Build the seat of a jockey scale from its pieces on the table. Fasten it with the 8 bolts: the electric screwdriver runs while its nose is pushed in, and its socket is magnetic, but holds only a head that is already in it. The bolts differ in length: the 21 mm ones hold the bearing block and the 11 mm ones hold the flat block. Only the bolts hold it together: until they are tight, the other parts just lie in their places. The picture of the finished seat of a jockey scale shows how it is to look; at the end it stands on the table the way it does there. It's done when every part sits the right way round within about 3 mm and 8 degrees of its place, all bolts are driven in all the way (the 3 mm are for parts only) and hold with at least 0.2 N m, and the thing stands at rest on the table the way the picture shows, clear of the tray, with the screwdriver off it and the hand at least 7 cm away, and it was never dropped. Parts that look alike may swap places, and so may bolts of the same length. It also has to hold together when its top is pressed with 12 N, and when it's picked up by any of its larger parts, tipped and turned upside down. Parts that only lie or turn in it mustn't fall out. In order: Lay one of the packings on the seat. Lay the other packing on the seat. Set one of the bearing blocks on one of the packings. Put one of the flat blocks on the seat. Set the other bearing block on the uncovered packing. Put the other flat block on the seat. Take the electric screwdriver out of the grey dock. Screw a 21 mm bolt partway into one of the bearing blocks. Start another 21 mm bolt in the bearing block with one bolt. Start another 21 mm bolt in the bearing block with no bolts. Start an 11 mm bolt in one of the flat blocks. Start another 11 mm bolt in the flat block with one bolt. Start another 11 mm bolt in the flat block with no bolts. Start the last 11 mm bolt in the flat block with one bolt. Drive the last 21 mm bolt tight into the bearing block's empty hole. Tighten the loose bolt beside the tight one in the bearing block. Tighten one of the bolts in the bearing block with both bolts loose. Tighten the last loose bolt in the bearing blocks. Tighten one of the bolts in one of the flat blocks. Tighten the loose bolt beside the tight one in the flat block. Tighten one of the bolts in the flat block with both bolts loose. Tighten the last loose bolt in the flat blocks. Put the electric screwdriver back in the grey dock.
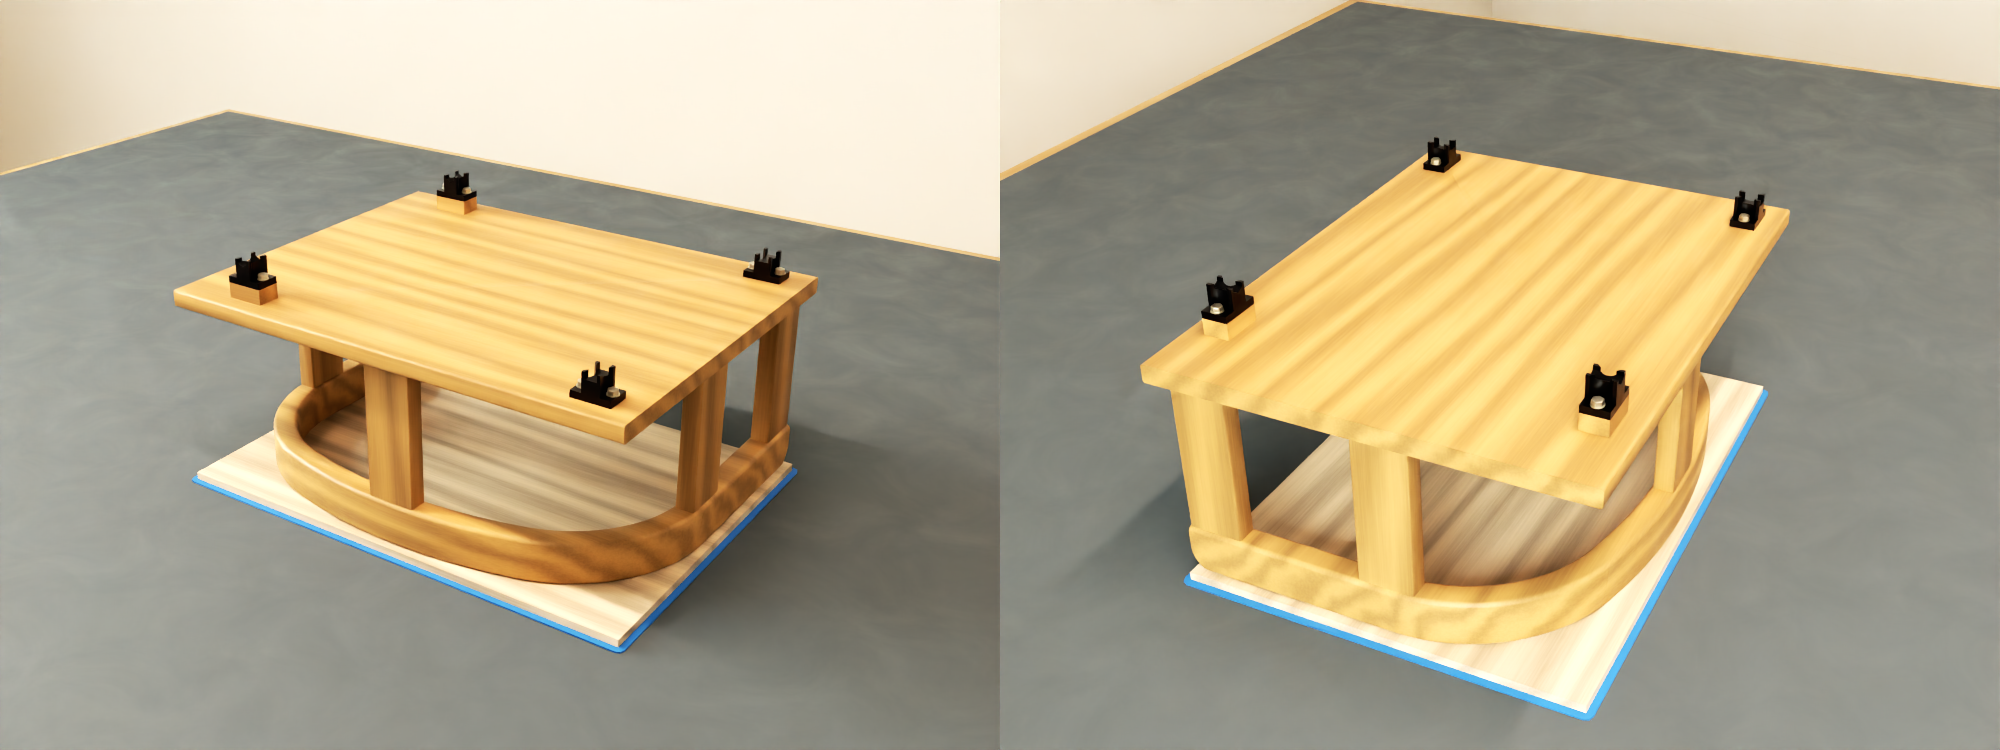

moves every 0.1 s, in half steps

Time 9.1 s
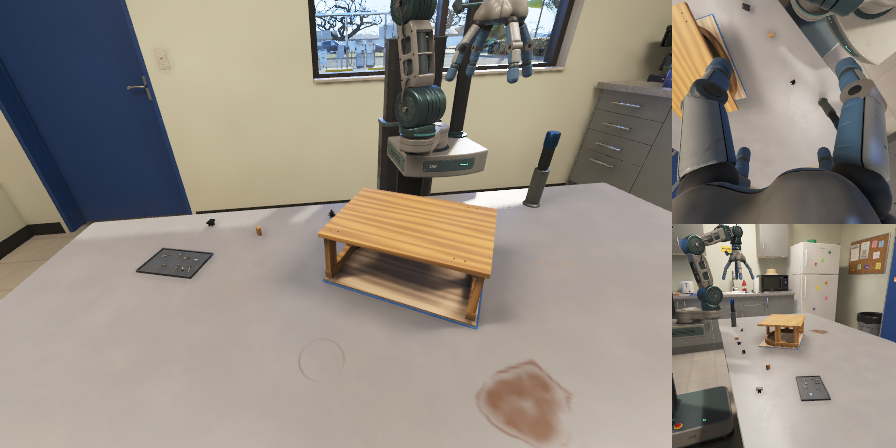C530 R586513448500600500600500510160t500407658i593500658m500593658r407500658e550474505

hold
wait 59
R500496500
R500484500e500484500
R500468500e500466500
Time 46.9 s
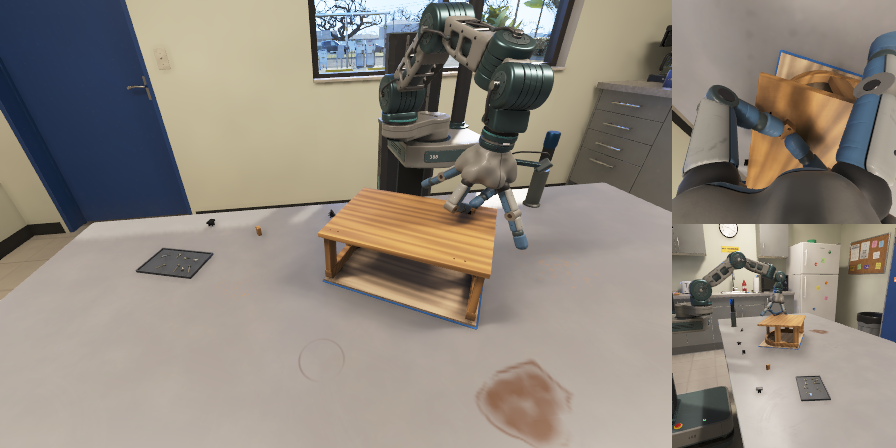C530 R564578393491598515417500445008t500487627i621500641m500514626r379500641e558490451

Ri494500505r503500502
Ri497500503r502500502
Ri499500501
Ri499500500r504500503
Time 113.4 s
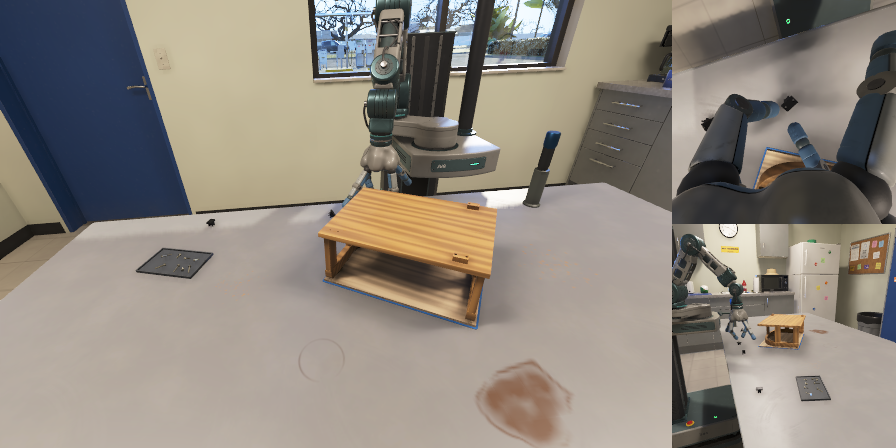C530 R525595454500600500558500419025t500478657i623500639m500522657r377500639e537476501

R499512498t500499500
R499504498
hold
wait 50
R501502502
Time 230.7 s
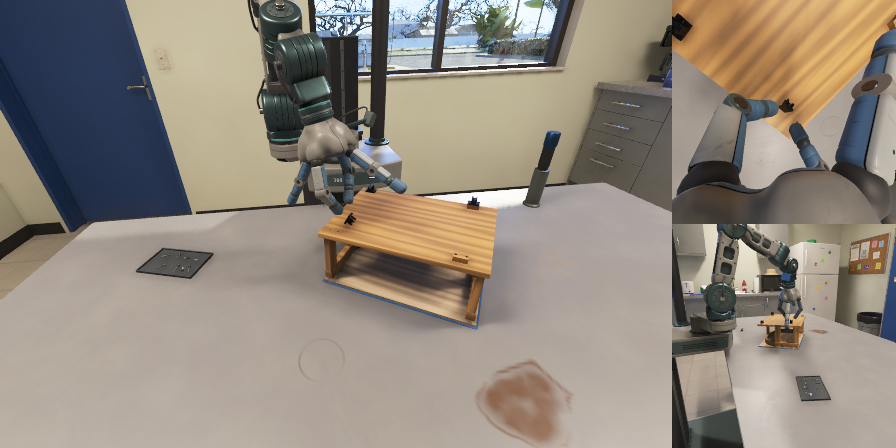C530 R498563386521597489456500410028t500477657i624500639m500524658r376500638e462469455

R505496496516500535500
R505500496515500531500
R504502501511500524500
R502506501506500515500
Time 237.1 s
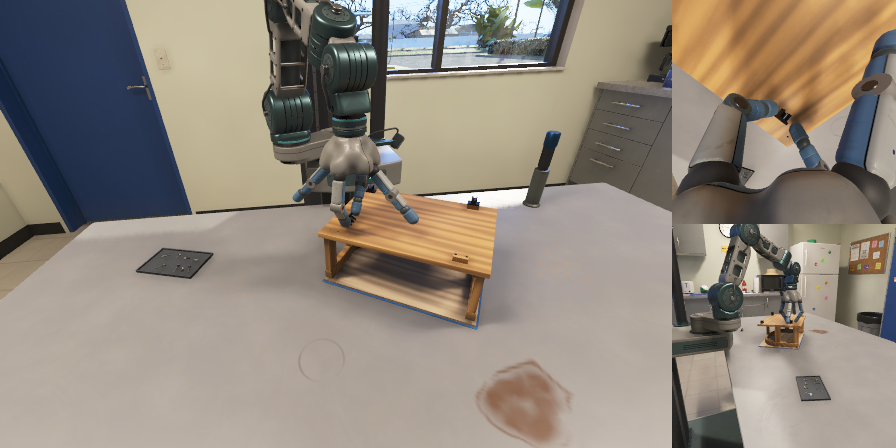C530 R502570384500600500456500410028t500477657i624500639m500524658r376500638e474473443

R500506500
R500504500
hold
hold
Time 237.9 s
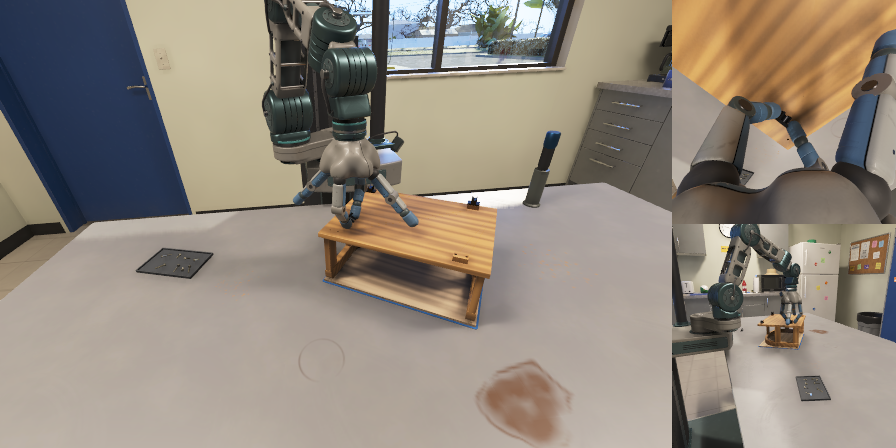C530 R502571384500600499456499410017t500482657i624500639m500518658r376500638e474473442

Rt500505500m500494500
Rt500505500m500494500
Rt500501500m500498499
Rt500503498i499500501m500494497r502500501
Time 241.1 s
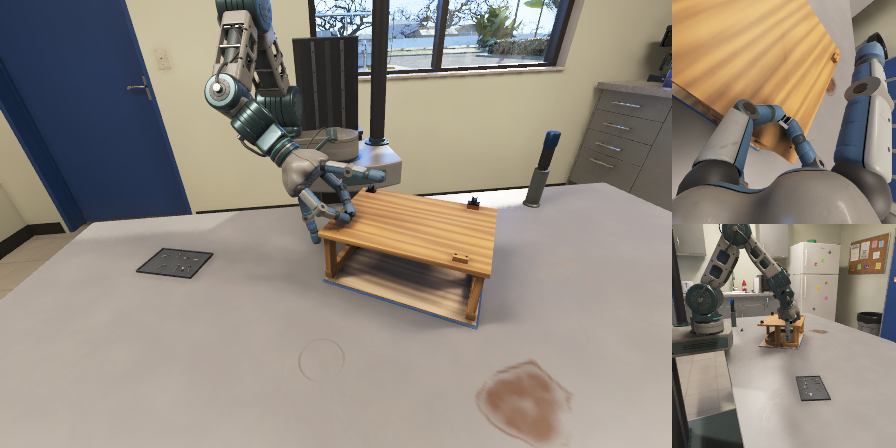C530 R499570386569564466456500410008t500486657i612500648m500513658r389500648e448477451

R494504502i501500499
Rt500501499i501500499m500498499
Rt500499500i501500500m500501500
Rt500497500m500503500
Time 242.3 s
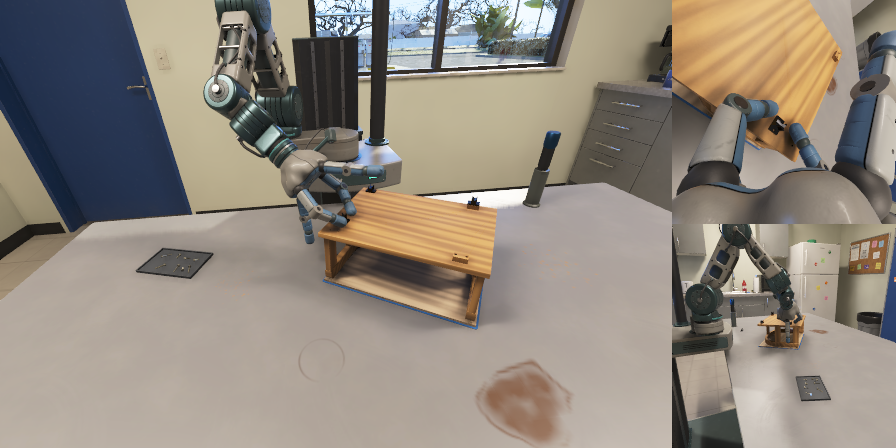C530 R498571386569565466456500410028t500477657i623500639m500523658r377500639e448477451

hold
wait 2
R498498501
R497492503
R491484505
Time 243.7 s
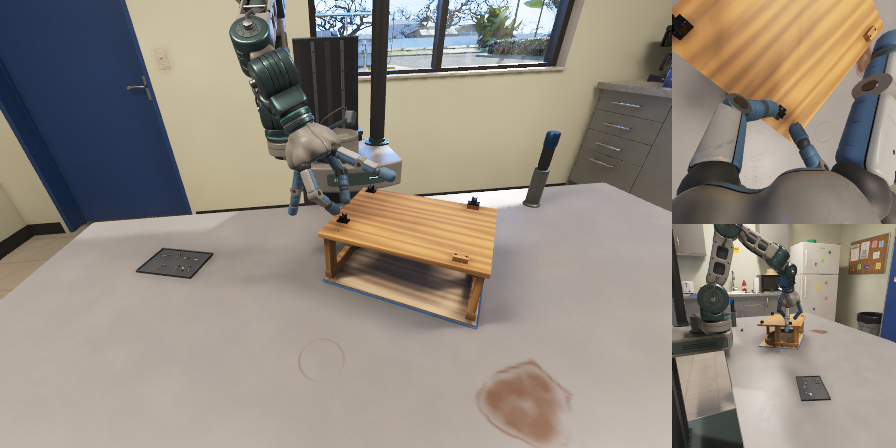C530 R496564387539590482456500410028t500477657i624500638m500523658r376500638e457470459

R504492499517500539500
R504494499519500538500
R505494496518500536500
R503498497516500535500
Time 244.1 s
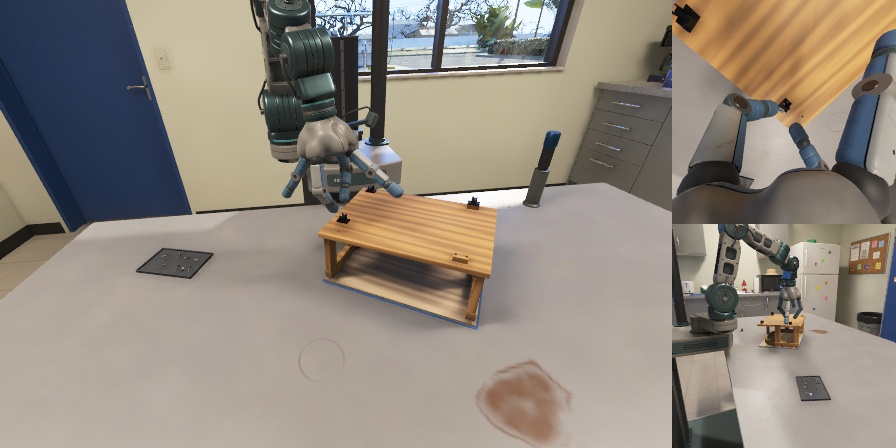C530 R495563387513599494456500410028t500477657i624500638m500523658r376500638e464469454

R504500499513500532500
R504504501510500522500
R503506503
R501506502
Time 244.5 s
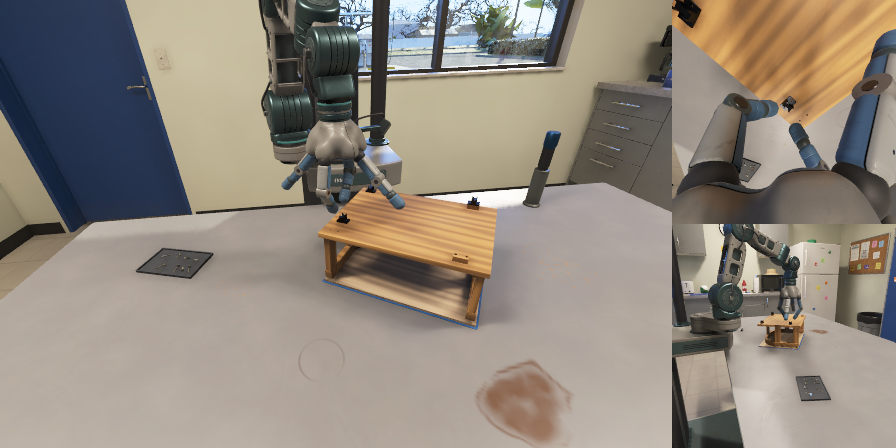C530 R496564388501600500455500410028t500477657i624500638m500523658r376500638e470470449

hold
hold
hold
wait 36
R503504497
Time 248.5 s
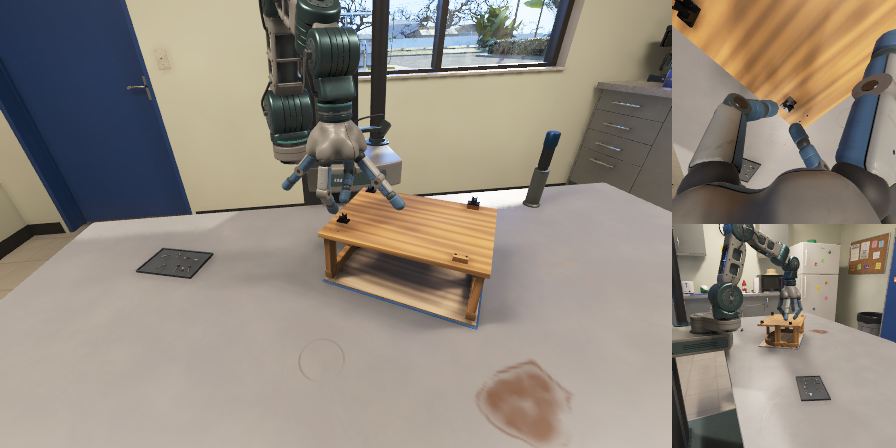C530 R496564388500600500456500410028t500477657i624500638m500523658r376500638e470470449

R507508496
R509518495501500502500e505510488
R511524495
R505524496
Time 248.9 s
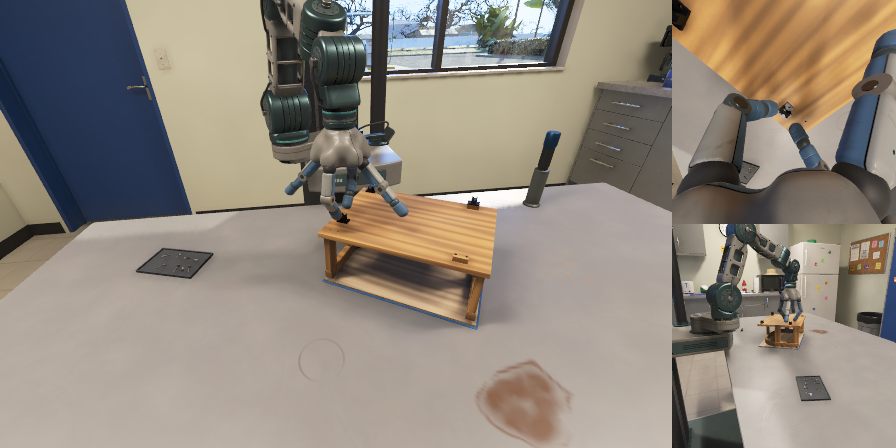C530 R497567387500600500456500410028t500477657i624500638m500523658r376500638e471472446

R501520498
R498512501
R500506500
hold
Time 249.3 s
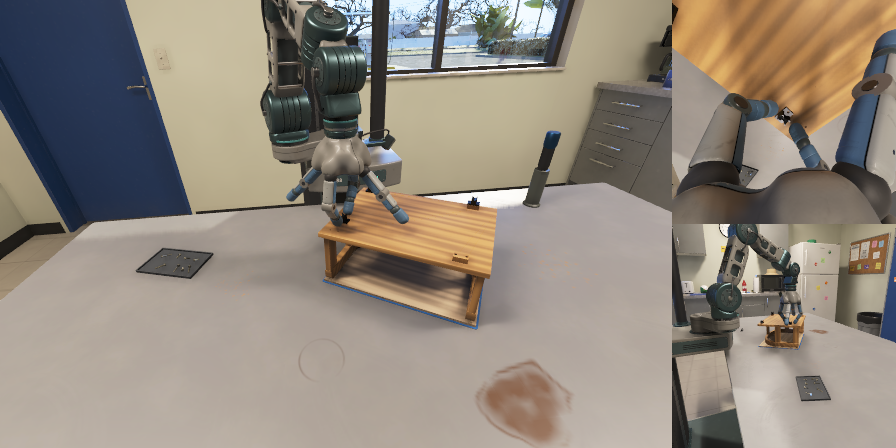C530 R498570386500600500456500410028t500477657i624500638m500523658r376500638e472472445

hold
Rt500505500m500495500
hold
Rm500495500
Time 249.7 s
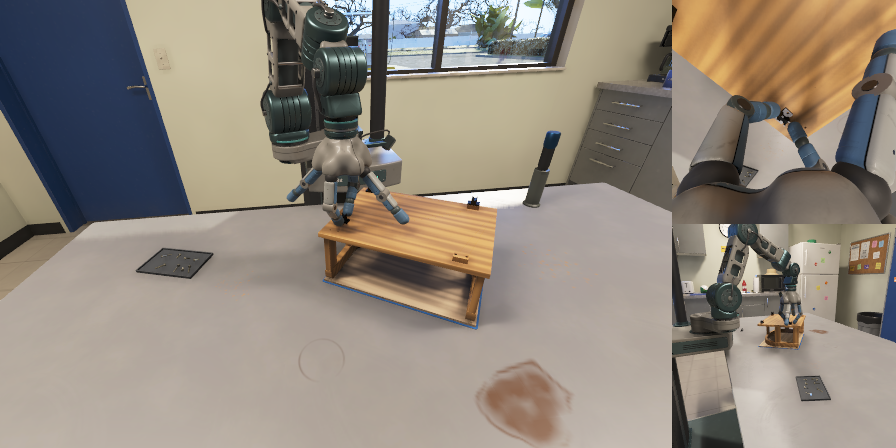C530 R498570386500600500456500410020t500481657i624500638m500520658r376500638e472472445

Rt500505500m500495500
Rt500505500m500495500
Rt500505500m500495500
Rt500505500m500495500
Rt500502499m500496498r501500500
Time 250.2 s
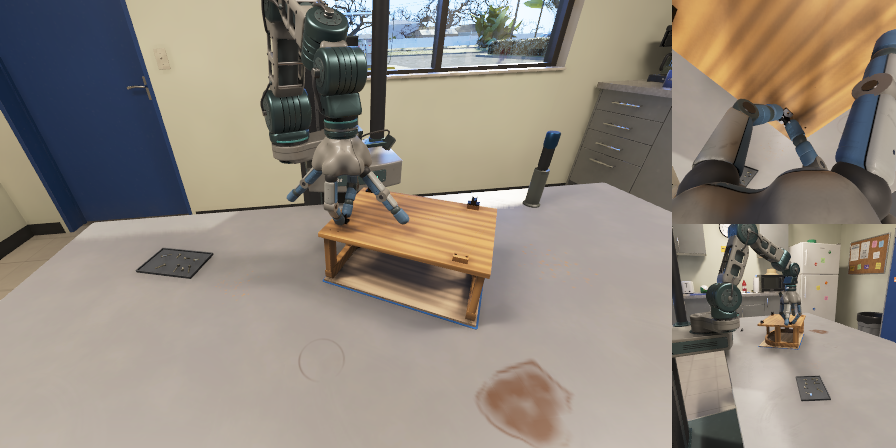C530 R498570386500600500456500410012t500485658i624500638m500516658r376500638e472472445

Rt500502498i497500503m500495497r503500503
Ri496500504r505500504
Ri495500505r507500505
Rr507500505
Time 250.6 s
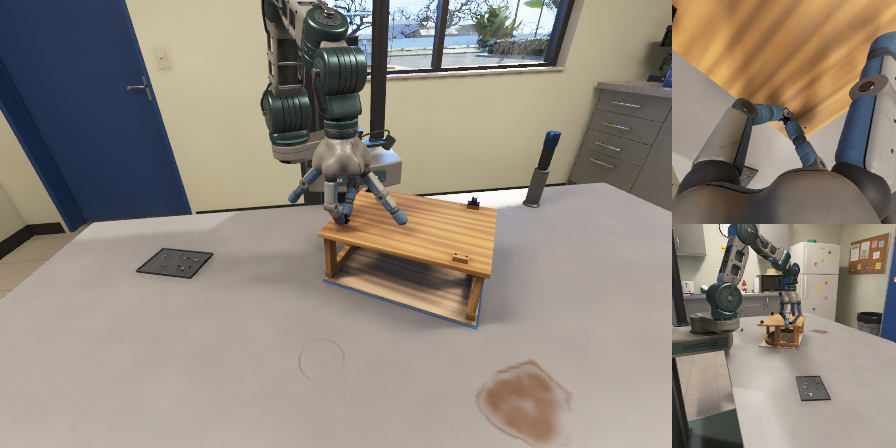C530 R498570386500600500456500410011t500485657i620500641m500515657r381500642e472472445

Rt500503499i497500502r506500505
Rr503500502
Ri498500501r503500502
R500498500i495500504r503500502
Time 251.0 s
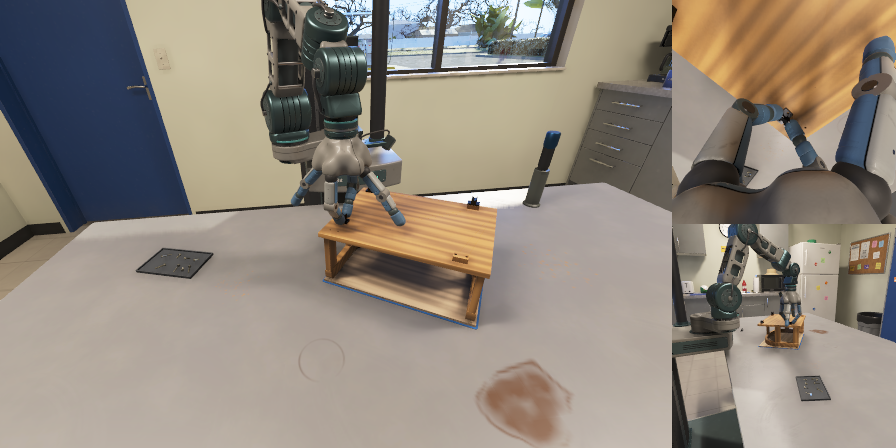C530 R498570386500600500456500410011t500485657i617500644m500515657r386500646e472472445

R500494500i494500504
R503482497
R511468493
R527462478
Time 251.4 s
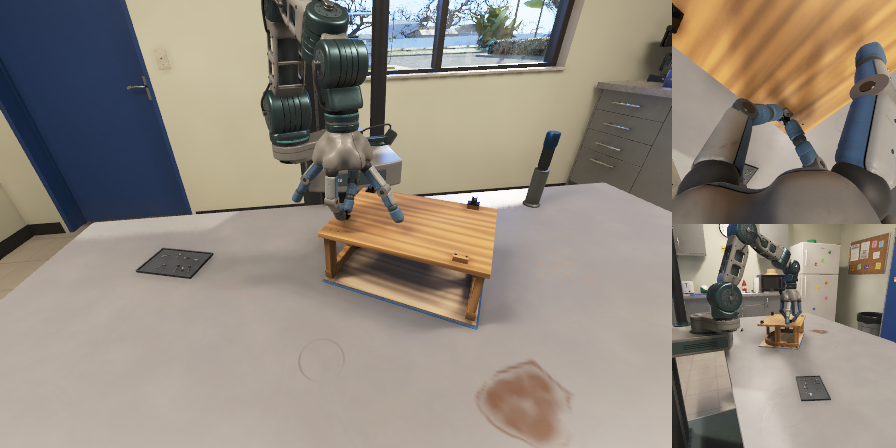C530 R499567386500600500456500410011t500485657i611500648m500515657r388500648e472472446

R552464457
R573476441
R582486436500502500500
R584492436
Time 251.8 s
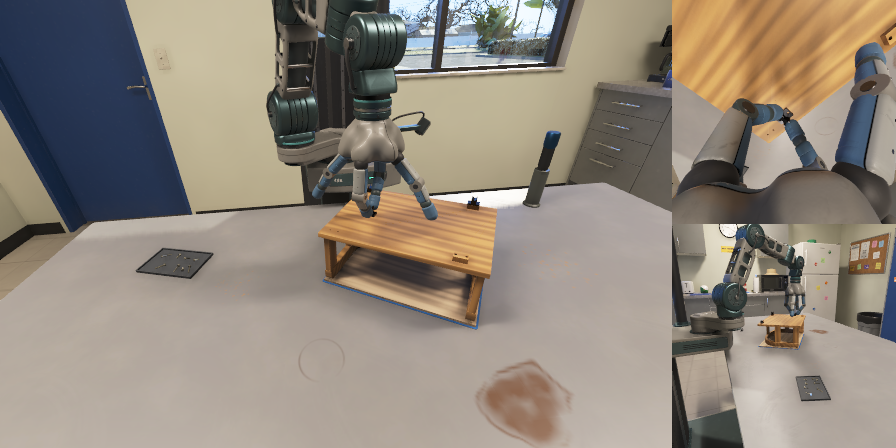C530 R513561374500600500455500411011t500485657i611500648m500515657r388500648e481474435

R585496433
R587498431
R587500431
R573506441
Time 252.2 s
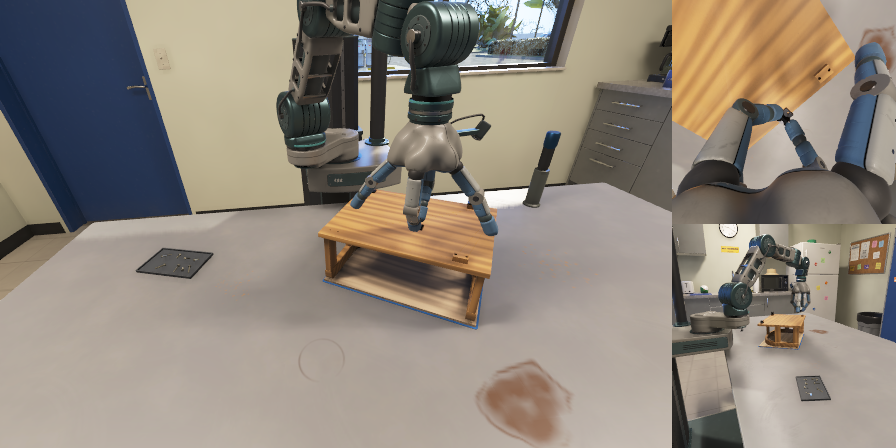C530 R531560359500600501455501411011t500485657i611500648m500515657r388500648e496482420

R554514456
R532514473e525526477
R513512488
hold
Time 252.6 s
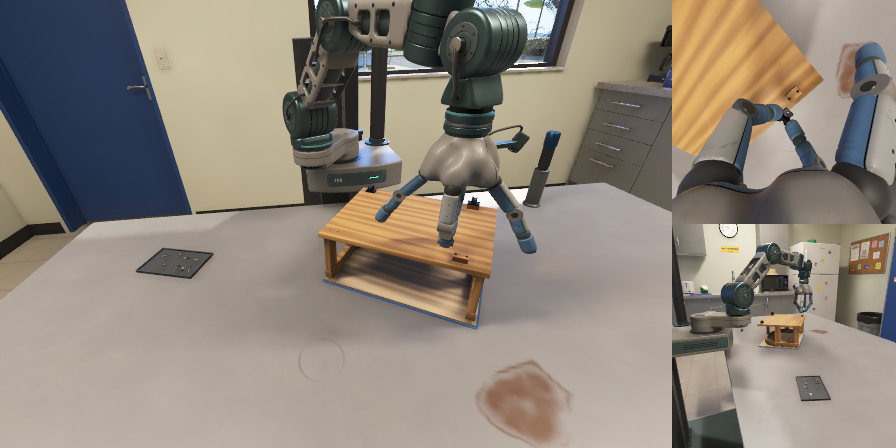C530 R539563353500600500455500411011t500485657i611500648m500515657r388500648e503487414

R498502501
hold
hold
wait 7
Rm500497498
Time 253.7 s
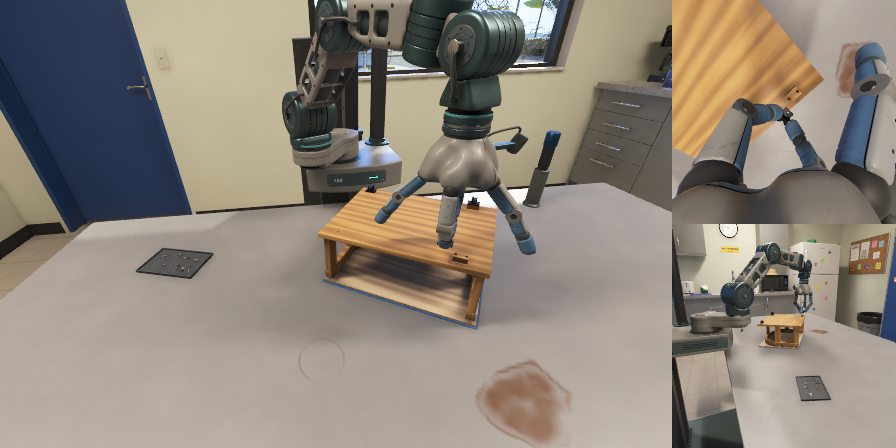C530 R539563353500600500455500411011t500485657i611500648m500515657r388500648e502487414

hold
hold
Rm500496498
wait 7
R504502499
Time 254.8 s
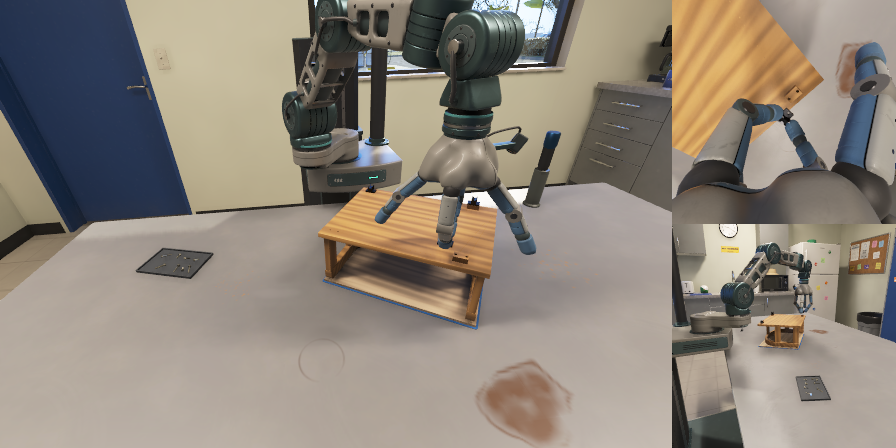C530 R539563353500600500455500411011t500485657i611500648m500515657r388500648e502487414

R508504500
R514504498
R517506495500498500500
R517506493
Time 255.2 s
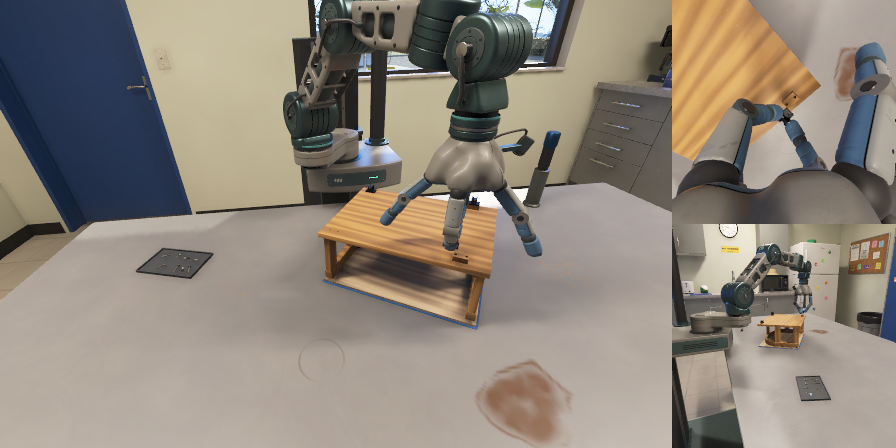C530 R542564352500600500455500411011t500485657i611500648m500515657r388500648e504488413

R517506495500498500500
R516506498
R515508496498498501500t500503498
R510510497
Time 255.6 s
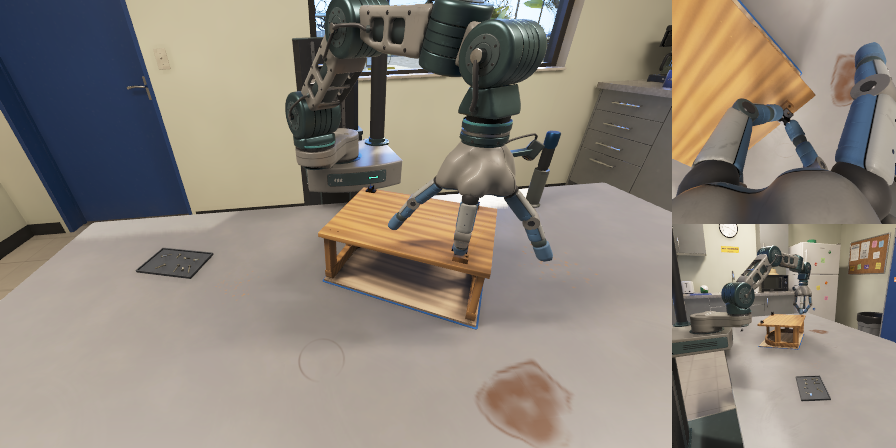C530 R545566351500600500456500410011t500485657i611500648m500515657r388500648e507490411

R504512499
R500510500
R500508500
R502506501
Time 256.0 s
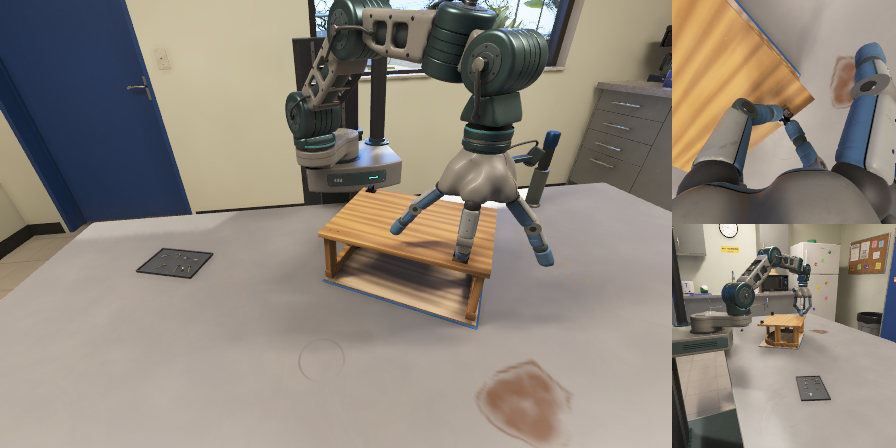C530 R546568351500600499457499410011t500485657i611500648m500515657r388500648e508490411

R501504502
hold
Rt500502499
R500502500
hold
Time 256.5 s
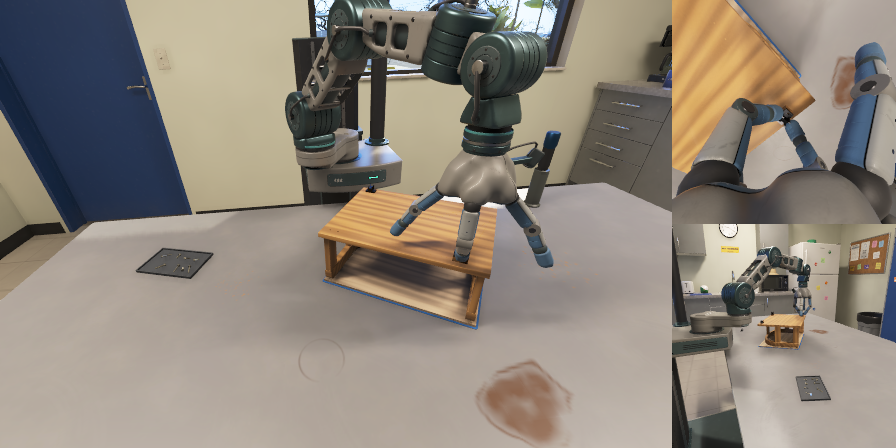C530 R546568351500600499457499410011t500485657i611500648m500516657r388500648e508490411

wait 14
Rt500501500m500499500
Rt500499500m500501500
Rt500497500m500503500
Rt500495500m500505500
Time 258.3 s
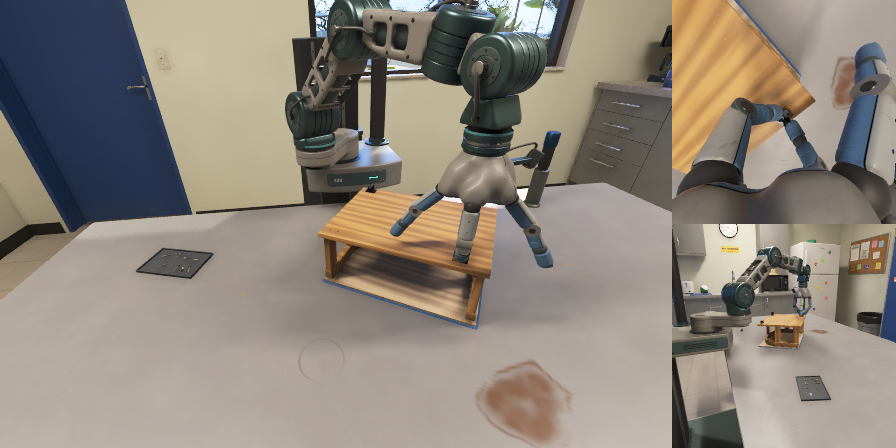C530 R546569351500600499457499410013t500484656i611500648m500516657r388500648e508491411

Rt500493500i505500496m500507500r495500496
Rt500494501i508500494r491500494
Ri510500493m500505501r491500493
Rt500498501i508500494r492500494
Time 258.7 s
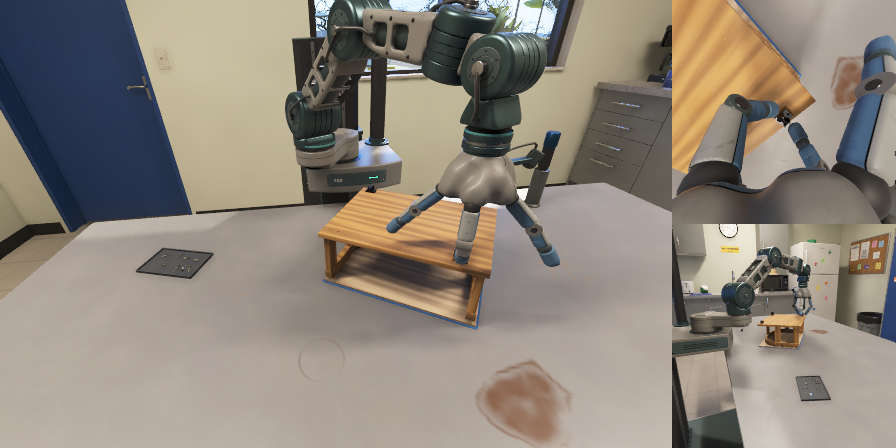C530 R546569351500600499457499410025t500478657i619500642m500522657r380500642e508491411

Ri505500496
Rt500499500i503500497r497500497
hold
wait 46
R500498500
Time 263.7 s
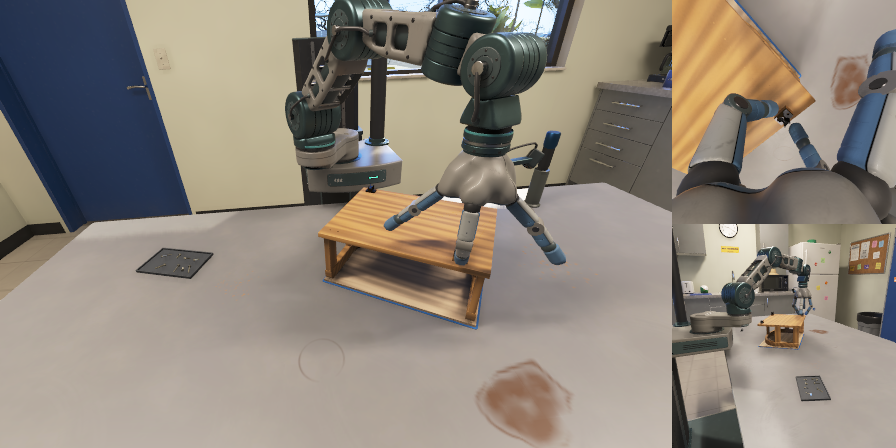C530 R546569351500600499457499410027t500477657i624500638m500523658r376500638e508491411

R500494500
R501486502502498499500
R504472505502496499500
R509462518500490500500
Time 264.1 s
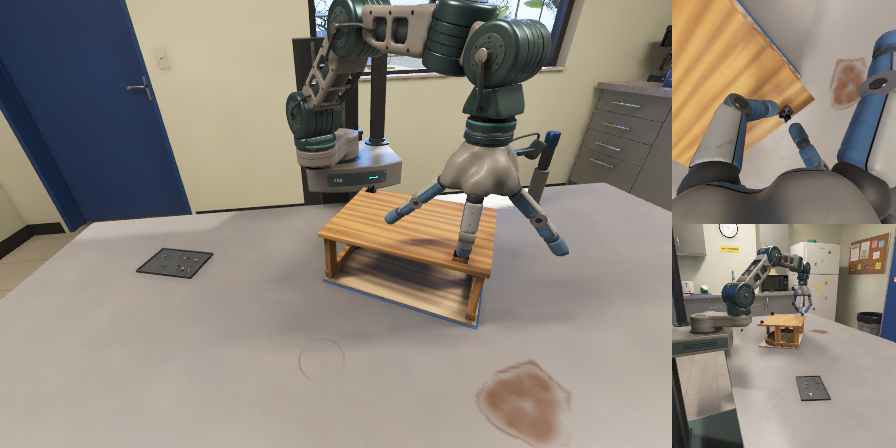C530 R547564352500600500459500409027t500477657i624500638m500523658r376500638e508490412

R522460542500478500500
R534466565500466500500
R547478581500458500500
R553488589500454500500
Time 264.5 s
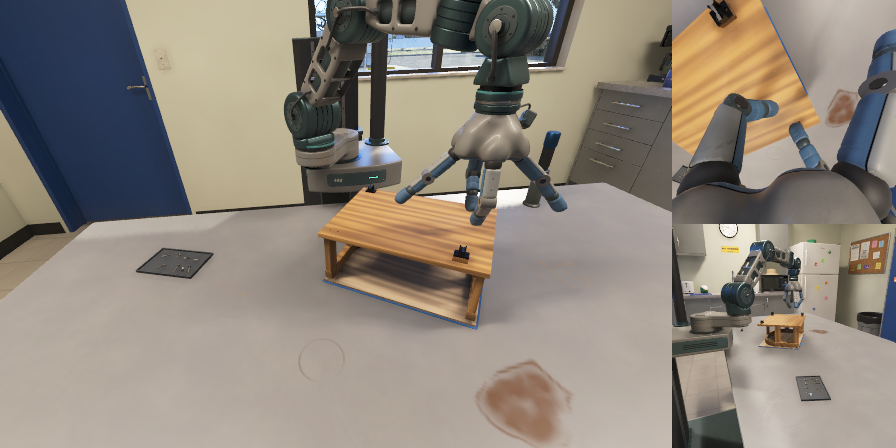C530 R555558367500600499485499401028t500477657i624500638m500523658r376500638e508484420

R554496593500450500500
R554498593502450499500e509490539
R554500593502450501500
R554500591502452501500
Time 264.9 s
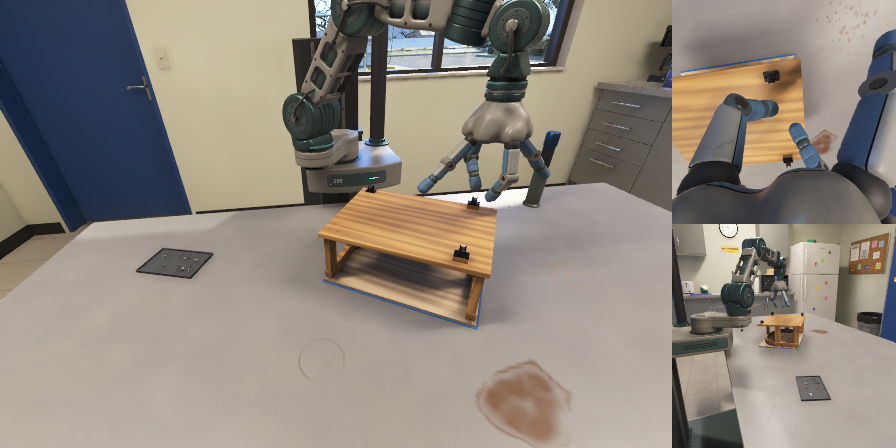C530 R567558387500600500523500403028t500477657i624500638m500523658r376500638e510481429

R554498591502452499500
R551496590500450500500
R551498588500450500500
R553500589502452499500
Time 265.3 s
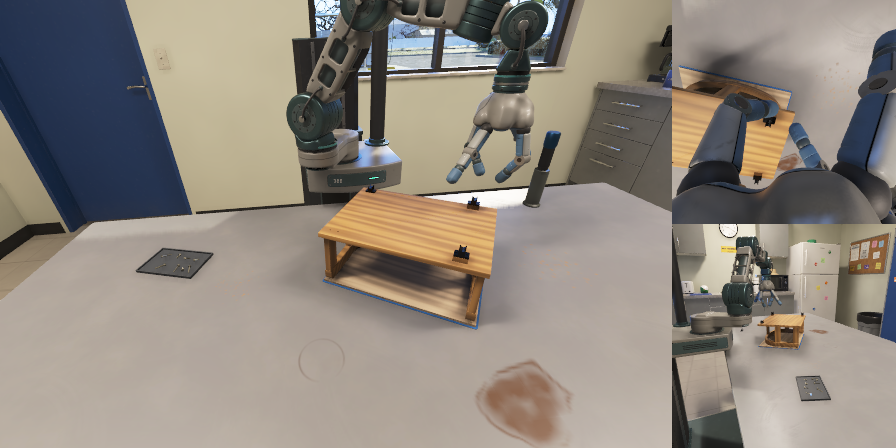C530 R579557406500600499557499418028t500477657i624500638m500523658r376500638e514478437

R553504589502452499500
R550516586500454500500
R543538575500460500500
R537558567502464499500
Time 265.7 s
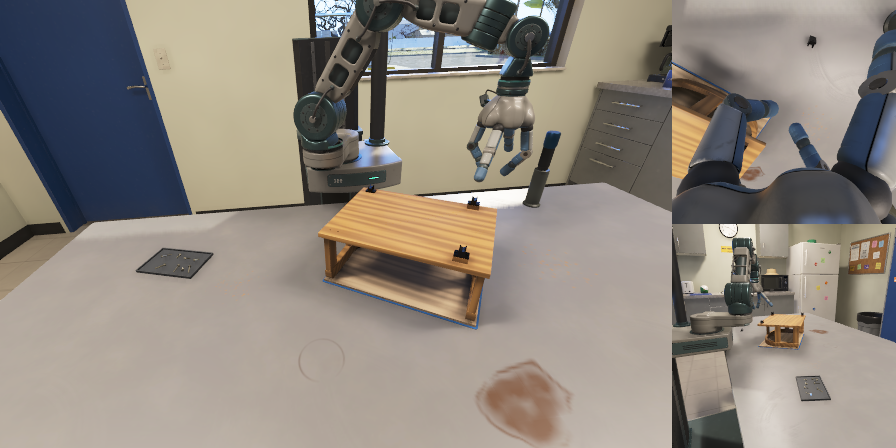C530 R589563424500600500580500441028t500477657i624500638m500523658r376500638e521479442

R534572563502466499500e537526515
R533578561500470500500
R532582556500470500500
R528580550499470498500
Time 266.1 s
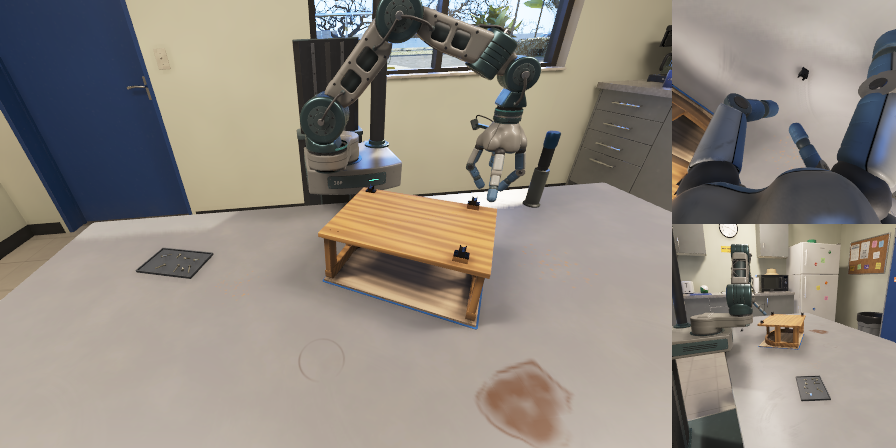C530 R597581437499600500592500462028t500477657i624500638m500523658r376500638e530484445

R525578545499474498500
R521568538502478499500
R512556522502486499500e525530508
R506540509499494498500
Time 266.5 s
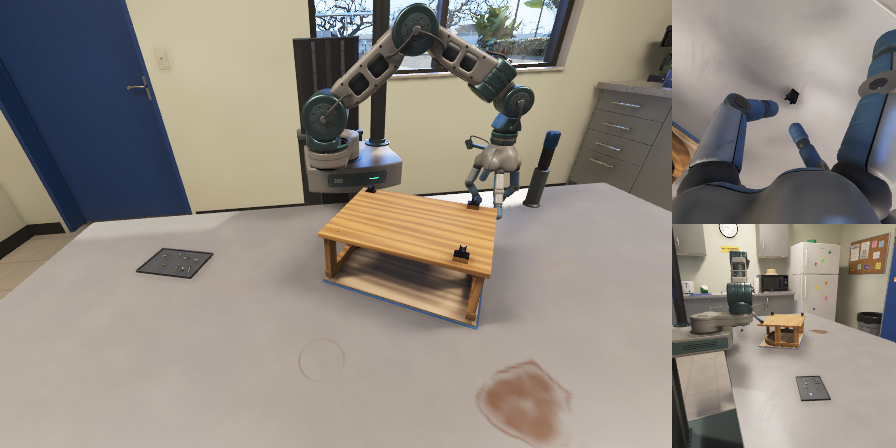C530 R601594443499600500597501475028t500477657i624500638m500523658r376500638e539491448

R501524504
R501512502
hold
hold
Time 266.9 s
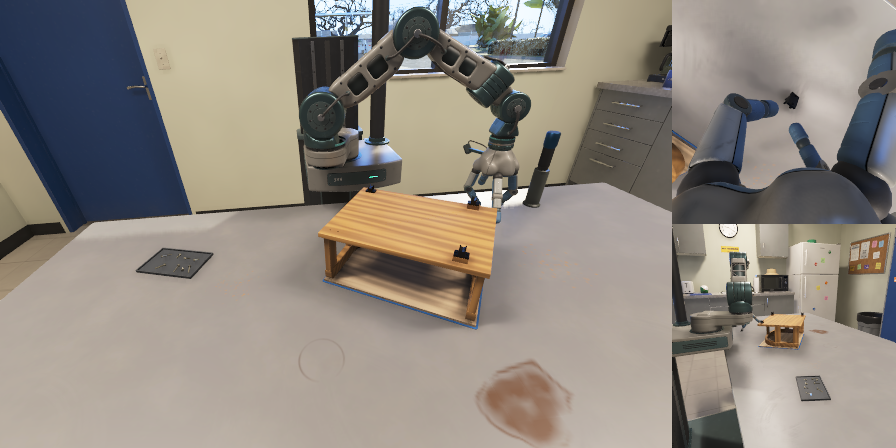C530 R601597444500600500597500475028t500477657i624500638m500523658r376500638e540492448

hold
hold
hold
hold
R500500500
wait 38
R501504504500498500500
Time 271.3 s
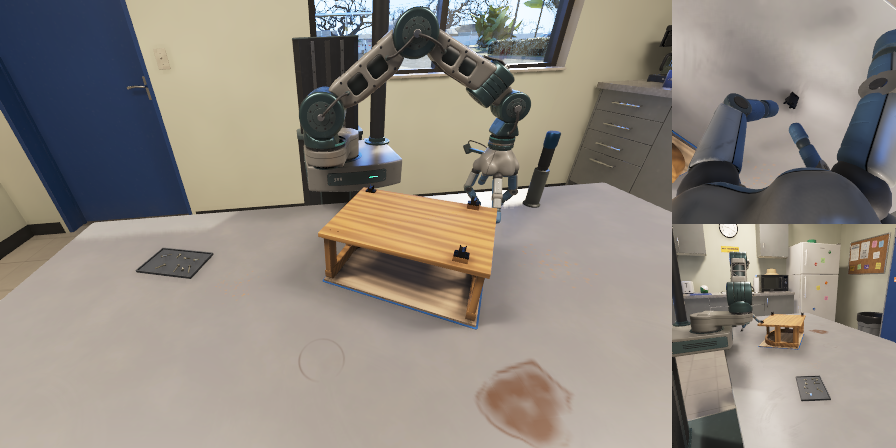C530 R601597444500600500597500475028t500477657i624500638m500523658r376500638e540492448

R502508508500494500500
R502516514500490500500
R501522518500488500500
R500524515500492500500
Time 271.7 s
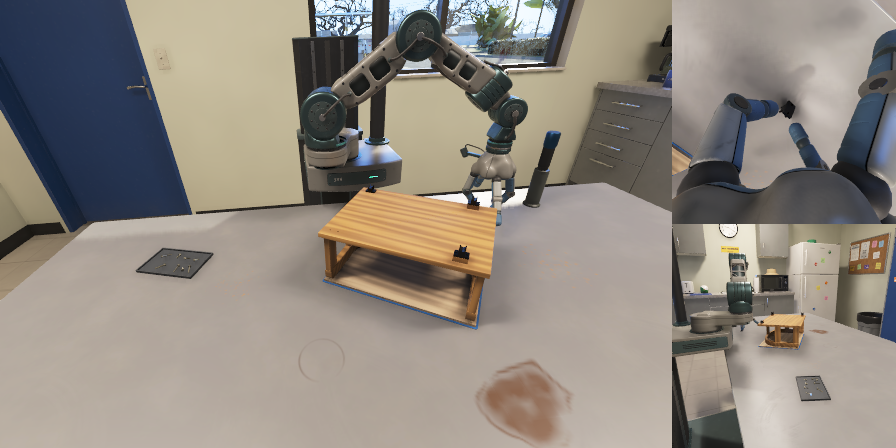C530 R601601447500600500598500482028t500477657i624500638m500523658r376500638e541494449

R500524506
R501516502
R500508500
R500502500
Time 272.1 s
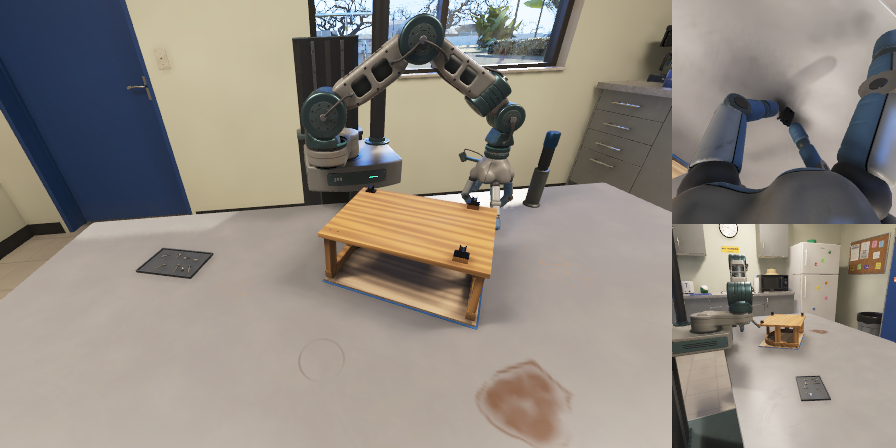C530 R601604447500600500598500482028t500477657i624500638m500523658r376500638e543495450

hold
Rt500505500m500495500
hold
Rm500494500
Rt500505500m500494500
